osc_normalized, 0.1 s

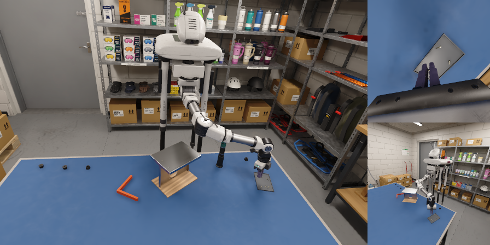R 690 411 820, 1 8 -100, -61 79 6, 6. Base. Camera 1573 -202 1700, -86 12 -50, 10 99 7

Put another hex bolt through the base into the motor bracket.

[0.007, -0.107, 0.086, 0.088, 0.018, -0.151, 1.00, 0.000, 0.000, 0.000]
